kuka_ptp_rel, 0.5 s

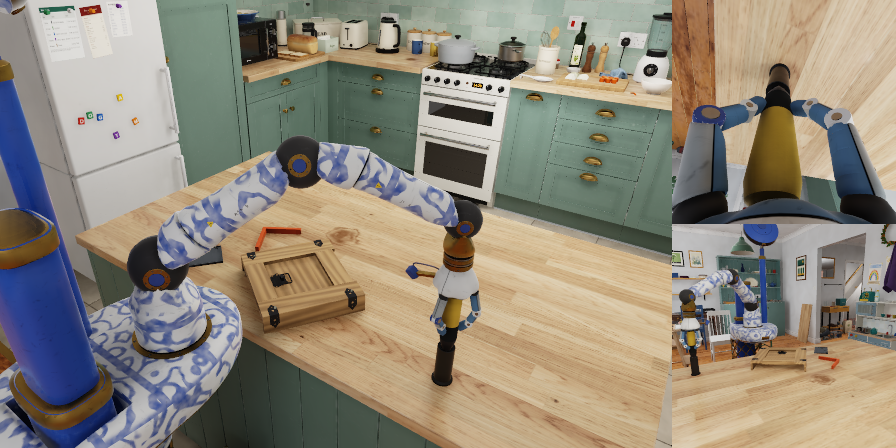R joints 41 50 -18 68 15 63 -48, 432 -456 159, 1 -2 -100, 98 -20 1, 29, tips 0 -31 146, 16 7 146, -17 9 146. Torso joints 532. Base. Camera -384 -743 868, 71 51 -49, 59 -81 0

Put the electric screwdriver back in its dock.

PTP_REL {A1 0.02, A2 0.29, A3 0.05, A4 -0.18, A5 0.04, A6 -0.11, A7 0.04}
GRIP(32.8)
SET_thumb({thumb_x 1.0, thumb_y -37.5, thumb_z 18.2})
SET_index({index_x 23.6, index_y 19.0, index_z 17.2})
SET_middle({middle_x -36.1, middle_y 28.5, middle_z 33.5})
